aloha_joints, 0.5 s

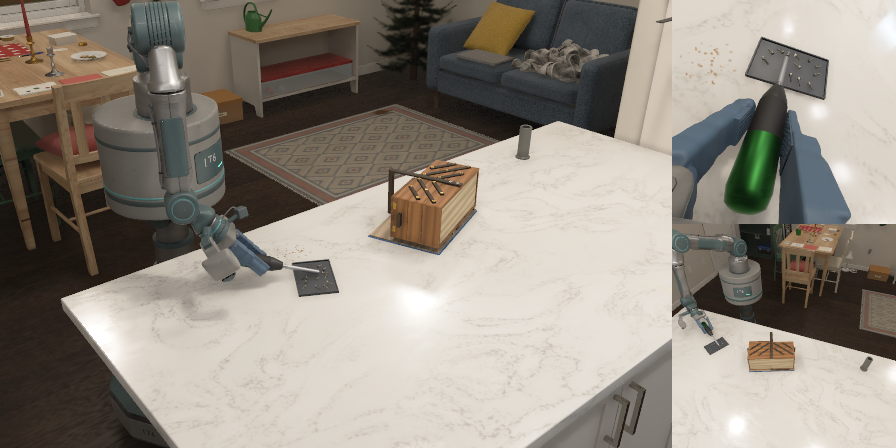R joints 54 66 107 89 42 10, 454 -298 808, 58 34 -74, 50 -86 0, 36. Torso joints 305. Base. Camera 1124 -1556 1674, -31 83 -47, 94 35 -1
[0.941, 1.148, 1.874, 1.548, 0.729, 0.173, 0.40, 0.305, 0.000, 0.000, 0.000]

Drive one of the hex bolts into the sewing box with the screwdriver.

[0.902, 1.150, 1.866, 1.578, 0.721, 0.184, 0.00, 0.305, 0.000, 0.000, 0.000]
